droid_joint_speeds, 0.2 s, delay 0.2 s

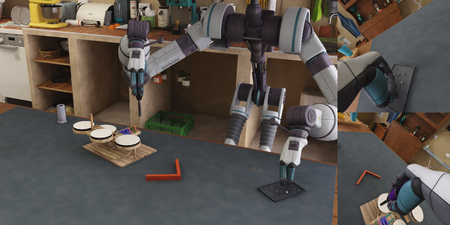R joints 66 46 -12 118 58 -98 14, 687 -311 1039, -1 -1 -100, 94 34 -1, 26, tips 22 34 153, 33 80 154, 9 80 154. L joints 46 39 -18 112 25 -78 35, 722 308 788, 4 -3 -100, -99 -12 -3, 0, tips 24 -44 133, 27 -72 135, 8 -54 93. Torso joints 418. Base. Camera 2017 472 1547, -84 -41 -37, -44 90 0

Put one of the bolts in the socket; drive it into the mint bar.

[0.00, 0.00, 0.00, 0.00, 0.00, 0.00, 0.00, 0.91, 0.000, 0.000, 0.000, 0.000, 0.000, 0.000, 0.000, 0.000, 0.000, 0.01, -0.01, -0.05, -0.04, 0.07, 0.09, -0.13, 1.00, 0.000, 0.000, 0.000, 0.000, 0.000, 0.000, 0.000, 0.000, 0.000, 0.000, 0.000, 0.000, 0.00]
